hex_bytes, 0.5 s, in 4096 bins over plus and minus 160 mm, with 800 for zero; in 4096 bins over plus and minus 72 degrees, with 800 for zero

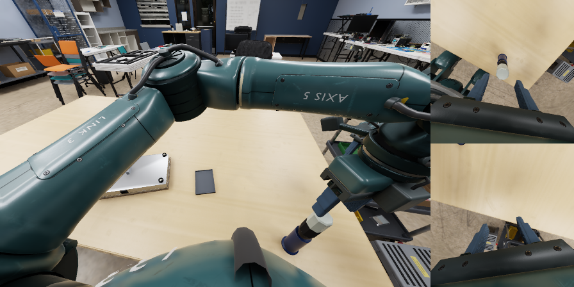R 432 331 287, -1 100 -1, -34 0 94, 60. L 225 263 125, 0 100 0, 99 0 15, 56. Base. Head 10 41. Camera 514, 0 66 76, 100 0 0

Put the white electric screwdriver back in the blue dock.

done
